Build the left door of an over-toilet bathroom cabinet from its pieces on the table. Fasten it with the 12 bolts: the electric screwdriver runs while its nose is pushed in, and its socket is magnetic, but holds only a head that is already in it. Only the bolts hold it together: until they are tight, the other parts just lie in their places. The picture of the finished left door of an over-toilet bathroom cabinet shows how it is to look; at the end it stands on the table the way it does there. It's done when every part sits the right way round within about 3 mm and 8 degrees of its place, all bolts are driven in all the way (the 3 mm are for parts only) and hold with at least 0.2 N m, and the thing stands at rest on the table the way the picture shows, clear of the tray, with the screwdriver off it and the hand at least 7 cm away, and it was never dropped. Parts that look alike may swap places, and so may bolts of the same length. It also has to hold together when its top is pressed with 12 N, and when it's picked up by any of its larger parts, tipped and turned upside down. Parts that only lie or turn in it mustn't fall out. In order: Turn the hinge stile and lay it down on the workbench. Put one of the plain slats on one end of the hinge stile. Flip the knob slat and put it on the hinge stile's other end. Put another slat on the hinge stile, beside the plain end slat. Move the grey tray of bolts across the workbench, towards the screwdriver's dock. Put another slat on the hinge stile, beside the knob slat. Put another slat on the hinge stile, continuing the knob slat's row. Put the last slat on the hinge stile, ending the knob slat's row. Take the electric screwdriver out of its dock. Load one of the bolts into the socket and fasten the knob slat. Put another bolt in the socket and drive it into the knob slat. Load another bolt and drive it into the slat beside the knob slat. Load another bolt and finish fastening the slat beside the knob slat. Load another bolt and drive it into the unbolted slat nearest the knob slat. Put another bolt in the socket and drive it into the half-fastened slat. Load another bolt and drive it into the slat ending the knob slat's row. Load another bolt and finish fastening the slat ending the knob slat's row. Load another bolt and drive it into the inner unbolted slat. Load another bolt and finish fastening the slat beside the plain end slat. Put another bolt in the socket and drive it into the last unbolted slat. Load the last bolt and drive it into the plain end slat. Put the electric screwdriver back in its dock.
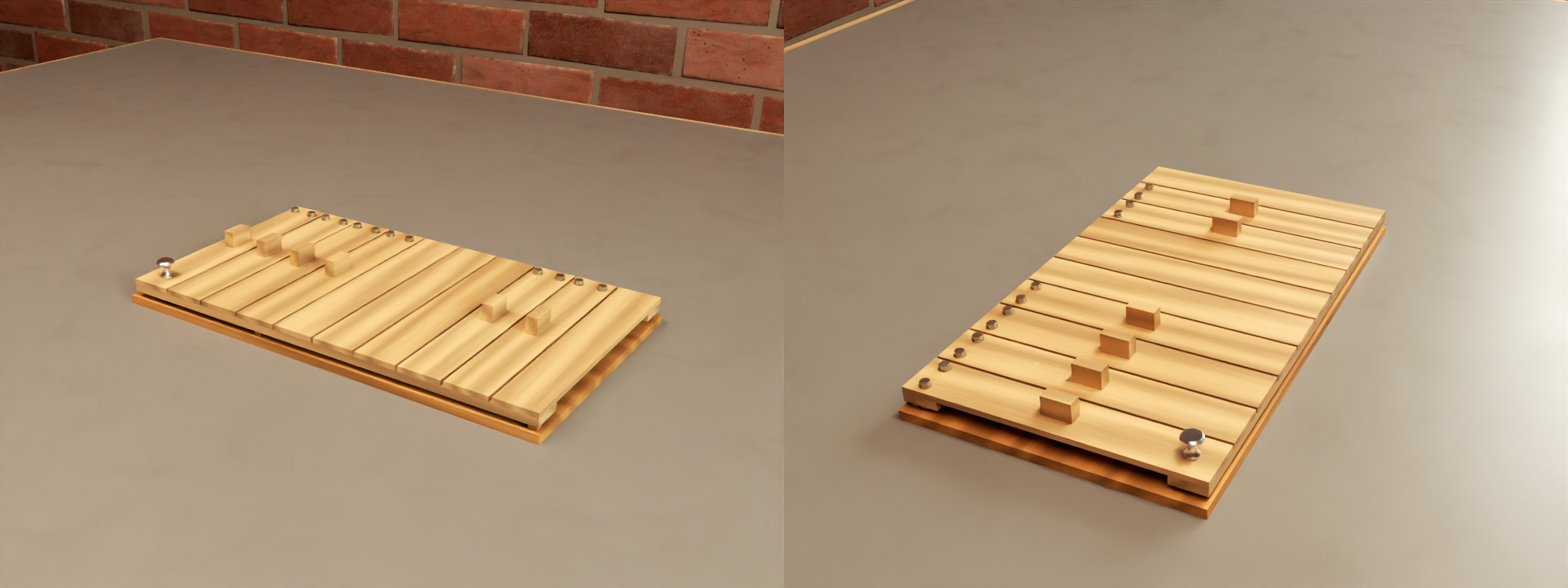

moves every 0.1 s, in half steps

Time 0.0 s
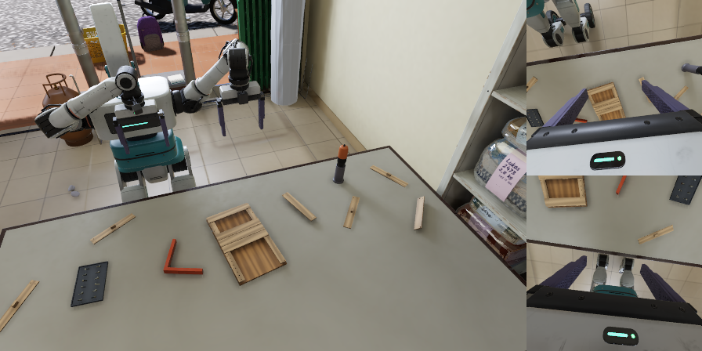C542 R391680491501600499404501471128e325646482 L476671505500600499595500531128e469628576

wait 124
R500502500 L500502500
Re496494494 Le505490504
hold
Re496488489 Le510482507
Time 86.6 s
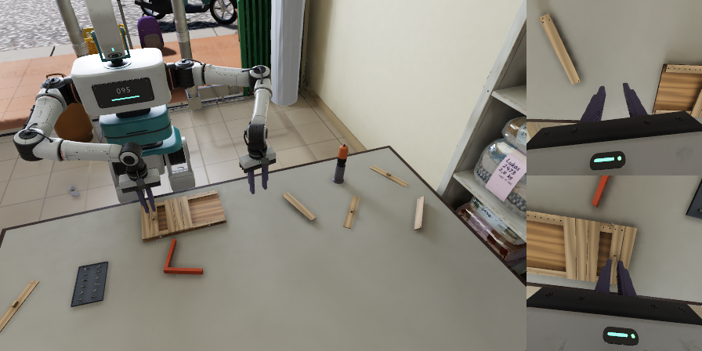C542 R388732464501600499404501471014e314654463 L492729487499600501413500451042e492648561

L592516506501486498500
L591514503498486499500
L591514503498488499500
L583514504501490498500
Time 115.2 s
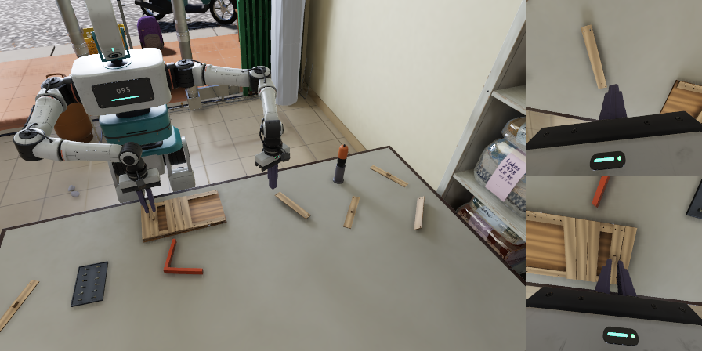C542 R388732464501600499404501471014e314654463 L505727489500600501423501437000e492649562

L560538509500492500540
L556538507500492500540
L541528505500494500525
L527516503
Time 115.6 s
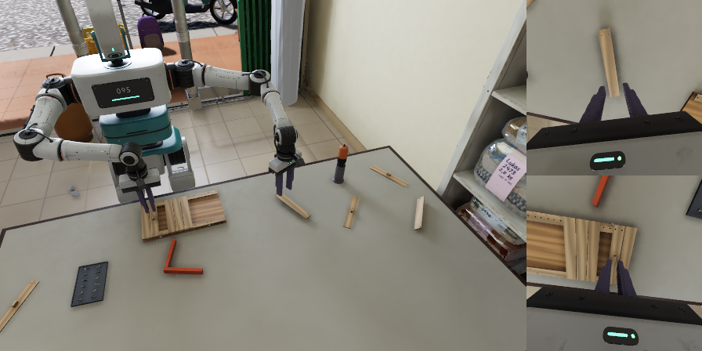C542 R388732464501600499404501471014e314654463 L516734490499600501426500433042e492652560

L513506501
hold
hold
L502500501
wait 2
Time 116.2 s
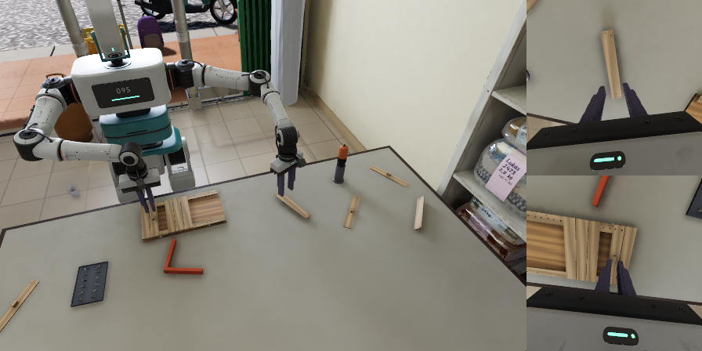C542 R388732464501600499404501471014e314654463 L517734490500600501426500433042e492652559

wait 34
L500502500
L498508499
L498516499
L501528498498498499500
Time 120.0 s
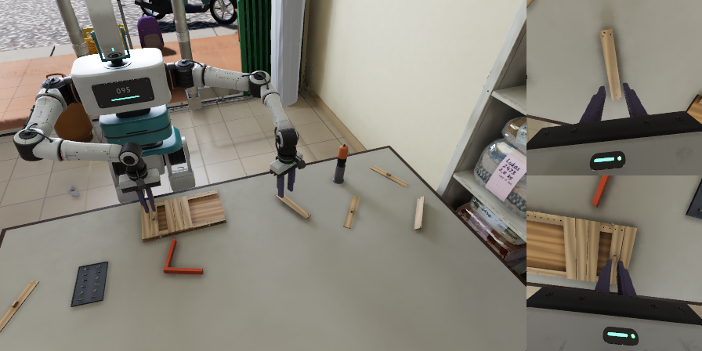C542 R388732464501600499404501471014e314654463 L516737490500600501426500433042e492653559

L503536499
L502536501500500500500
L501532498
L501526498
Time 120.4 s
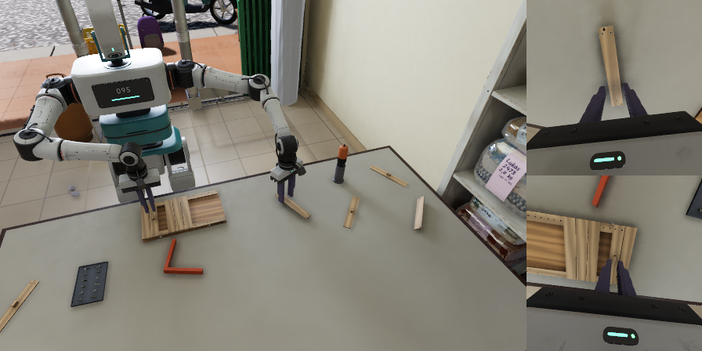C542 R388732464501600499404501471014e314654463 L517745490500600501426500433042e491656557

L498518499
L500512500
L500508500
hold
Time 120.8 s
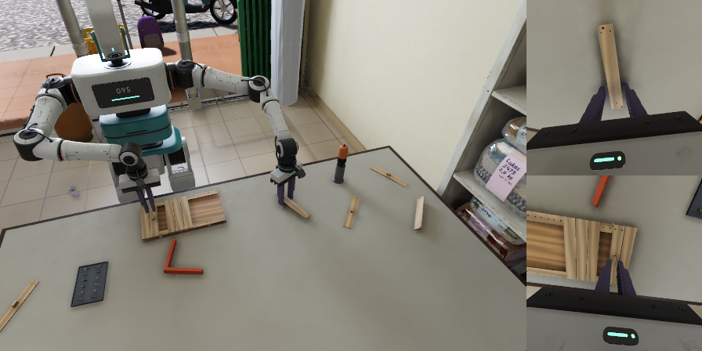C542 R388732464501600499404501471014e314654463 L517747490500600501426500432042e491657557

hold
L500500500500500500460
L500500500500500500460
L500500500500500500460
hold
L500500500500500500462
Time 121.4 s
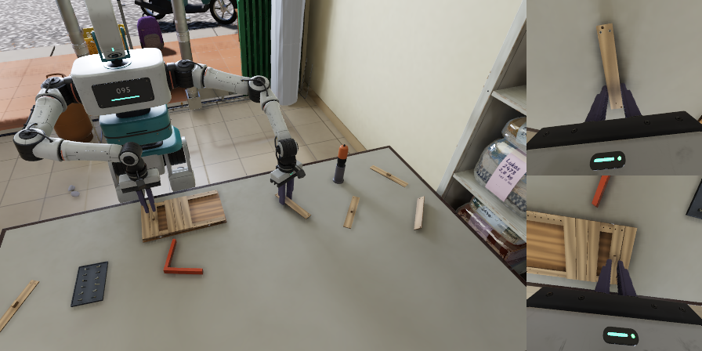C542 R388732464501600499404501471014e314654463 L517747490500600501426500433029e491657557

hold
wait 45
L500496500
L500490500
L500480500
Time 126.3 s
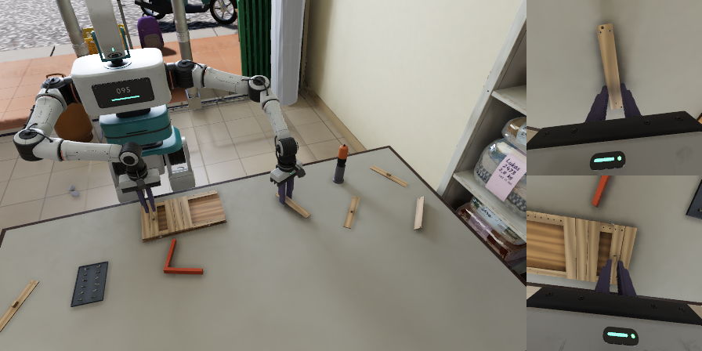C542 R388732464501600499404501471014e314654463 L517746490500600501426500433028e491657557

L500466500
L496454500
L485446500
L470442498
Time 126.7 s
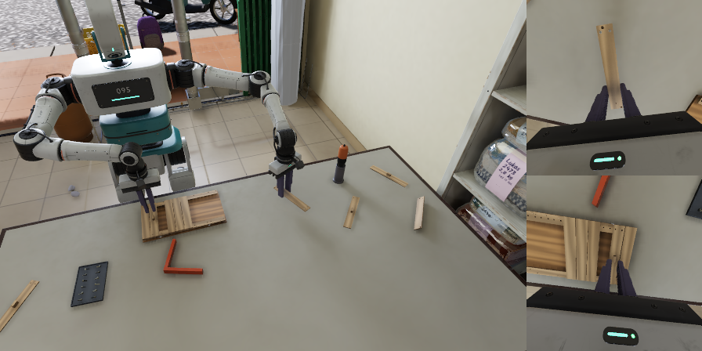C542 R388732464501600499404501471014e314654463 L514735490500600500426500432028e492653560

L457444494
L446450494
L443458495e501480507
L447468496
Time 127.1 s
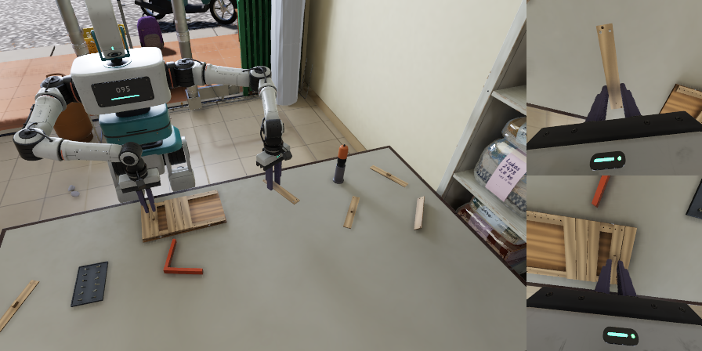C542 R388732464501600499404501471014e314653463 L503724488500600500426501432028e492649563

L462478496
L479488497
L492494499
hold
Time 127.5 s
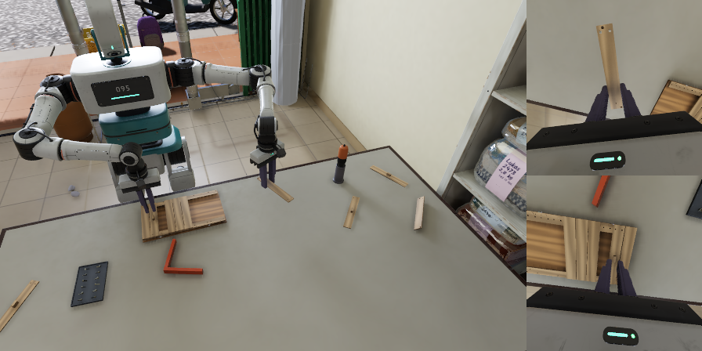C542 R388732464501600499404501471014e314653463 L499722488500600501426500432028e493648563

hold
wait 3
R502500501 L501500503 B500500504
R510500502500498500500 L506500511500498500500 B500500515
R523500508500494500500 L517500532500494500500 B500500529
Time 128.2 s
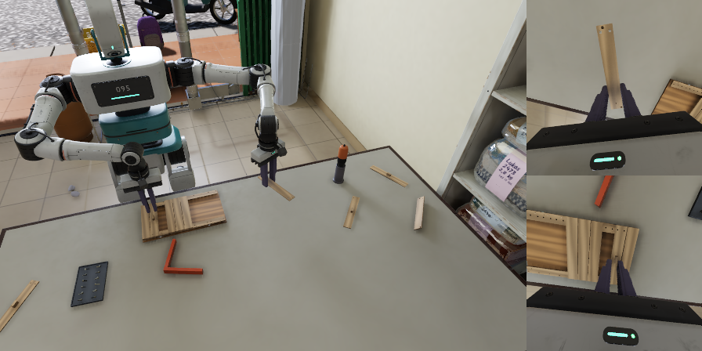C542 R389732464501600499405501470014e317653462 L500722490500600501427501432028e493648566

R535500514500490500500 L527500552500490500500 B500500543
R540500518500488500500 L528500561499488502500 B500500554
R537500520500488500500 L523500558499488502500 B500500563
R531500519500492500500 L515500549500492500500 B500500569
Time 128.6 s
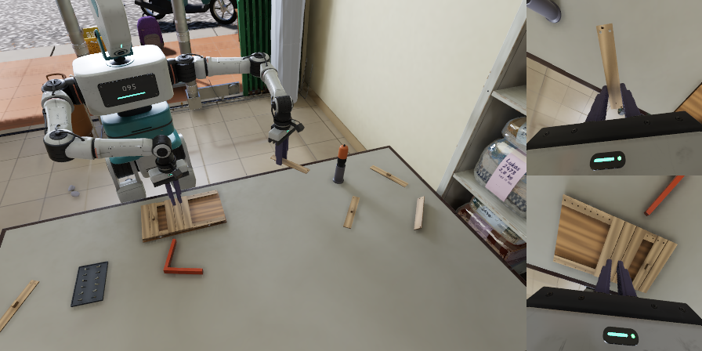C542 R414733476501600500415501447014e341654461 L515722528499600500447500415028e490648600

R522500515498494499500 L509500537501494498500 B500500571
R513500510498496499500 L502500524 B500500571
L501500508502498501500 B500500567
R496500496 L500500492501500501500 B500500560
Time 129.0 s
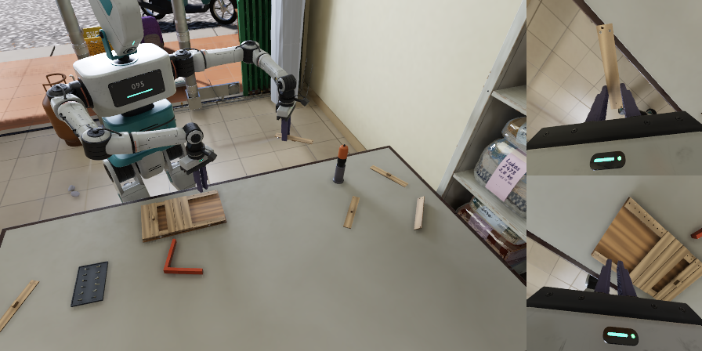C542 R433733492501600500429500430014e368654463 L520722566500600500467500406028e479648632

R489500488500504500500 L499500476500504500500 B500500550
R483500480500508500500 L500498460502508499500 B500500539
R477500472502510499500 L503498449502508499500 B500500525
R475500467502510499500 L504500436500510500500 B500500511
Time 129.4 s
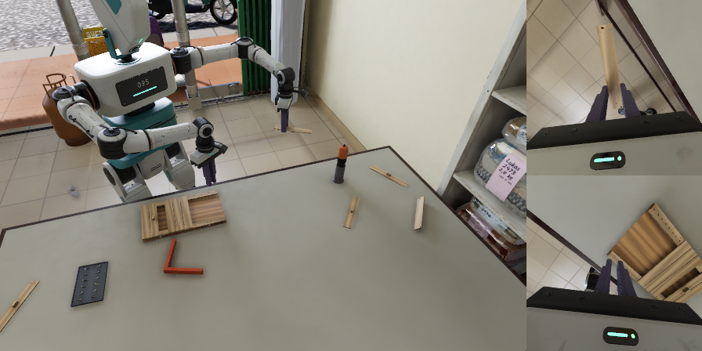C542 R441733501501600500436500423014e377653462 L519722582500600501477501403028e473648641

R472500466500510500500 L503500433500512500500
R476500473500510500500 L502500444500510500500
R484500482 L502500466499506498500
L502500486
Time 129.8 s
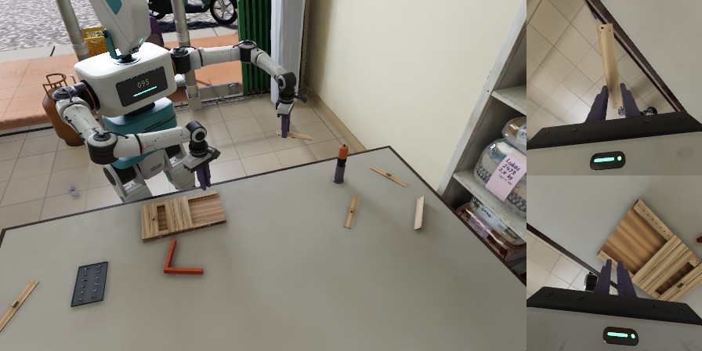C542 R436733495501600500432501427014e372653457 L520722571500600501470501405028e477649633

R499500498 L500500497
hold
R499500498500502500500 L500500500
hold
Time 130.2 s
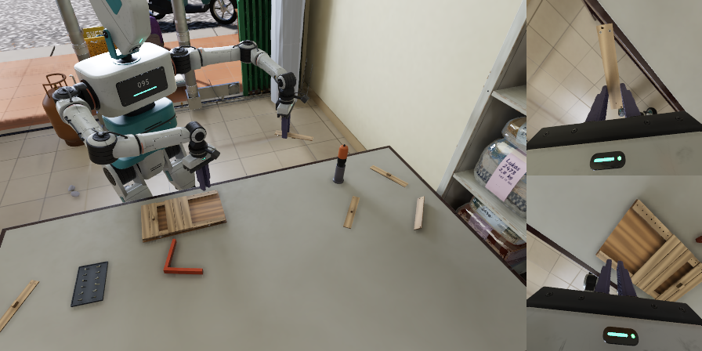C542 R436733495501600500431501427014e372653456 L520722571500600500470500405028e477649633

hold
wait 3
R500500500502502499510 L498498497
R499496498504508495500 L491496492498498504500
R498492497509518488500 L481494481494494509500
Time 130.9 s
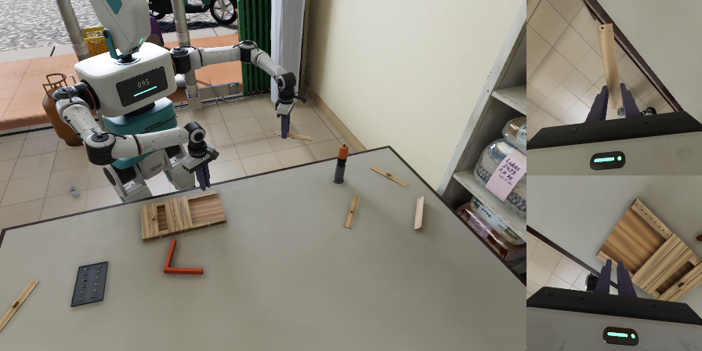C542 R436732495503600501429503429014e371653455 L519722570499600500471499404028e477649633

R498486497515530479500 L465490466490490517500
R494482495524542472500 L452484451488486524500
R492476493534552468500 L441480439487484529500
R493472490541556468500 L433480435488482534500
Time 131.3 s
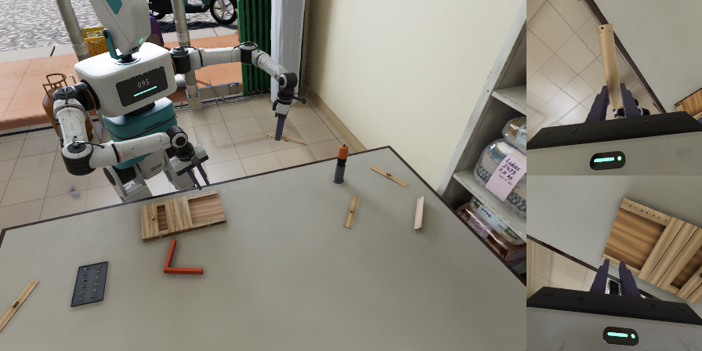C542 R434728493525596514415529457024e354656446 L509719560482598490482487403028e478649629

R495472489546556469500 L432480434487482537500
R495472489550554471500 L434480434487482537500
R493472490554550473500 L436480433487482537500
R493470490558546475500 L436480433490482537500
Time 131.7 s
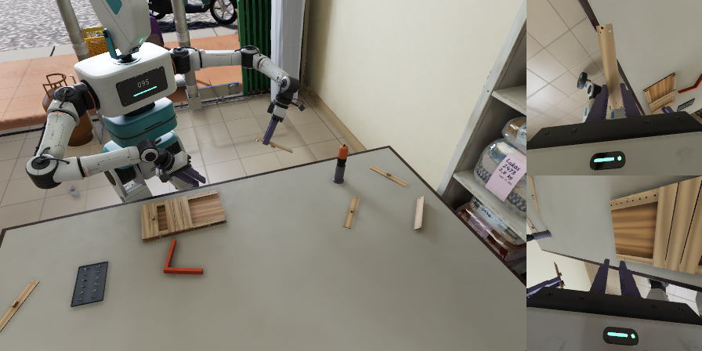C542 R433722491555578531417555509024e328664441 L495715545459588478501476403028e480652623

R494470492563542478500 L434480434490484537500
R494472492567538480500 L434480437491484539500e503512478
R494470492569534482500 L434478437492484540500
R496470491569528482500 L436476436493486538500
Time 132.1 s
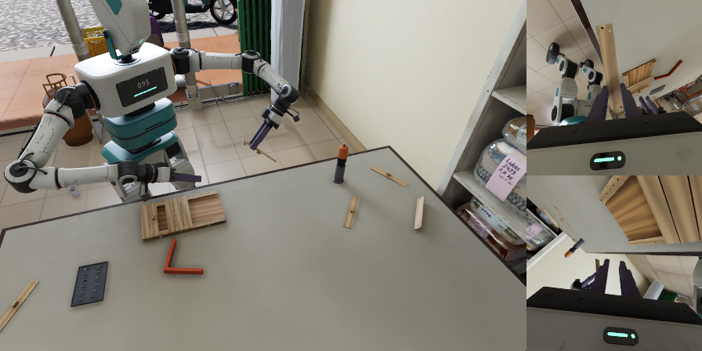C542 R431715489576549543435548559024e308670444 L480710531438571466521473406028e481655617

R496472491567522483500 L435478438494488536500
R497476490567518486500 L436478440494490536500
R497476492564512486500 L436478440496490538500
R497478492558508487500 L436480436497490540500
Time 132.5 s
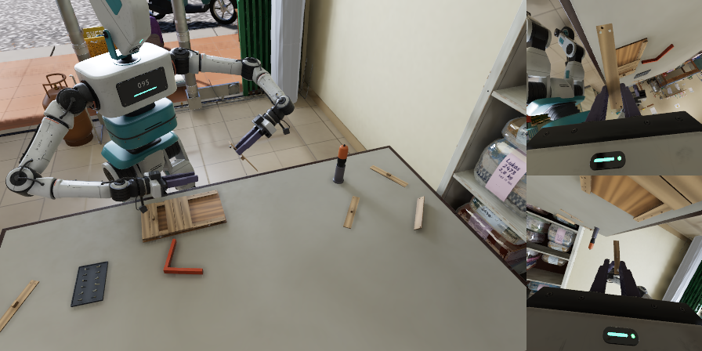C542 R430710487586517548449517584024e299685453 L466705517424550458535478409028e481661611

R498482494543506491500 L436480433497492540500
R499486498527502493500 L435480431496492542500
R500492500514500495500 L434480434496494542500
R500498500506500498500 L436478436498494541500
